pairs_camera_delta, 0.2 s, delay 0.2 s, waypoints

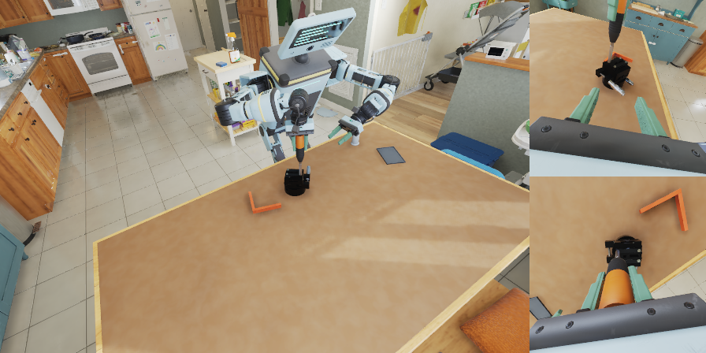R 149 -122 1087, 11 77 62, -99 7 8, 36. L 337 -179 1222, -75 66 -2, -47 -52 71, 60. Base. Camera 1617, -11 -77 -63

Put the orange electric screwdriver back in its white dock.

R: position x=+26 y=-45 z=+19 rotation rx=-1.4 ry=-11.0 rz=-8.7 grip=-36 | L: position x=+73 y=-35 z=+35 rotation rx=+8.4 ry=+8.7 rz=-12.2 | base forward=+0 left=+0 turn_left=+0.0
